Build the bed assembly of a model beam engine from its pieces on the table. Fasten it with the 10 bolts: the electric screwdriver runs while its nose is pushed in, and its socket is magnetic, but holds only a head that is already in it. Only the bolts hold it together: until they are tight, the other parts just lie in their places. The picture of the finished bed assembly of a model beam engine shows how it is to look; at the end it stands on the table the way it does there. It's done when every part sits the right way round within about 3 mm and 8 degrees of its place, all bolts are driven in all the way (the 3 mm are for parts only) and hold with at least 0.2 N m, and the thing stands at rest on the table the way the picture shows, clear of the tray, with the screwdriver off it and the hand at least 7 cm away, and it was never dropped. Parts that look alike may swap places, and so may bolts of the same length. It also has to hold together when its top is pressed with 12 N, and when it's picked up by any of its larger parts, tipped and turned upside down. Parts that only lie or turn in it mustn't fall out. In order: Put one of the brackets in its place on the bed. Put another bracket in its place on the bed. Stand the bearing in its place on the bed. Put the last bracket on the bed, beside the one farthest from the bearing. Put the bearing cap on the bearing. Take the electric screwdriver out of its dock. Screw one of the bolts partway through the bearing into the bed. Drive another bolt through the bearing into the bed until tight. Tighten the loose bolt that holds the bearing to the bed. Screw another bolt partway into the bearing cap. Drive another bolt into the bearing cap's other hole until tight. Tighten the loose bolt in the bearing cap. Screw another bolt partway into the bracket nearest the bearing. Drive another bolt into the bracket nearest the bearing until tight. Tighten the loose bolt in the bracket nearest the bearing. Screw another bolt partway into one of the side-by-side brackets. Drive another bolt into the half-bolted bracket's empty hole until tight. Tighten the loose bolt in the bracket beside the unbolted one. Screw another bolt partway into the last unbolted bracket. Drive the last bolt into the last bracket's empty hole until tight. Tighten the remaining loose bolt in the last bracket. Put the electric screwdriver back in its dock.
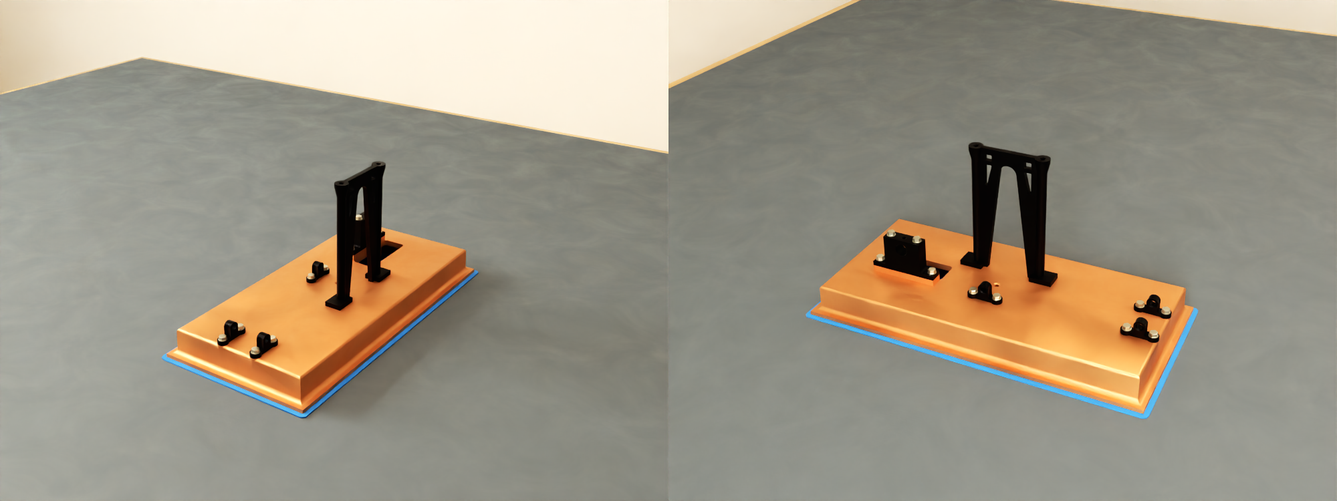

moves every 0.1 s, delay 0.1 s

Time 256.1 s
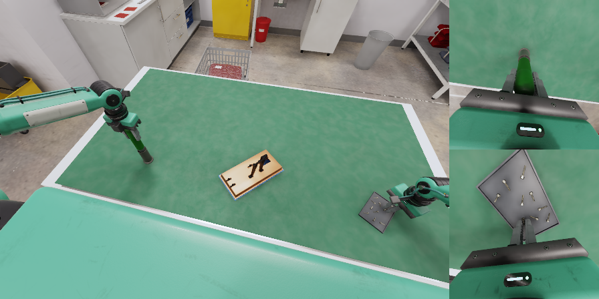C555 R666688313500600501466499594007e659568246 L406646370500600501597500477034e353563299

hold
hold
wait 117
R500499499
R500492500 L500490499
R498484501 L501478498
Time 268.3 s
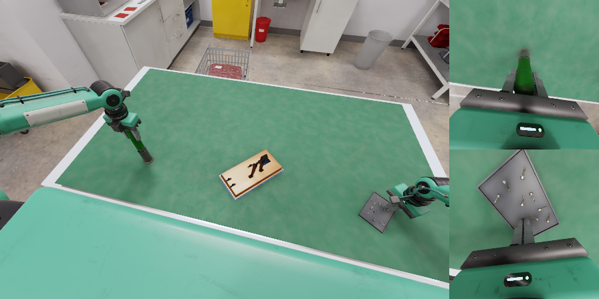C555 R666688313500600500465499594002e659567246 L406646370500600501597500477034e353563299

R489478502500501501500 L501461499
R477478502501503502500 L501451499
R466481503501504503500 L501446499
R459484504501504505500 L501445499500500499500
R456487504501505506500 L504446497500500497500
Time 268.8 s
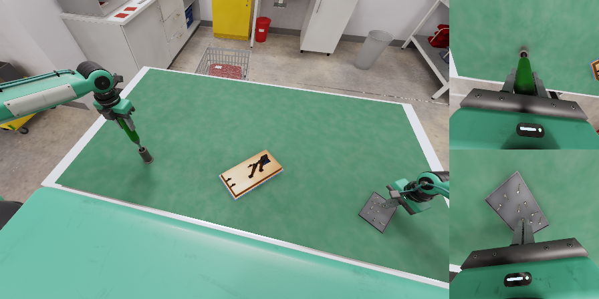C555 R655678315497600502469498595002e661563242 L407625370500600500597500477034e351558296

R455490504501505506500 L509450494500501496500
R455491505501506506500e499498508 L521460490500501495500
R456491506501507506500 L533473487500500493500e503496507
R457491506501507507500 L541486487499501492500
R457492504500507507500 L542494488499501492500
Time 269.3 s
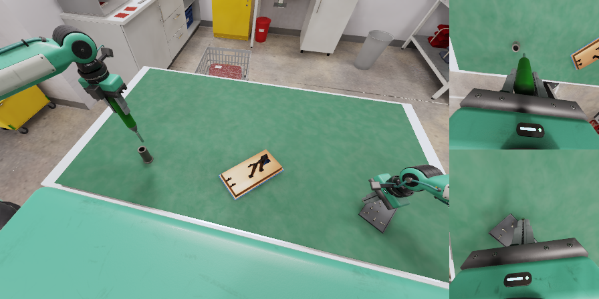C555 R635673317488599504479494598002e661561244 L415606367507600500597493477034e351555296

R457493503501508508500 L542500487498501491500
R456492505501509508500 L542501485498501491500
R456492506501509508500 L542502485498501490500
R456492506501509508500 L542503486497500490500
R456491505501509509500e497502513 L541503487496501489500
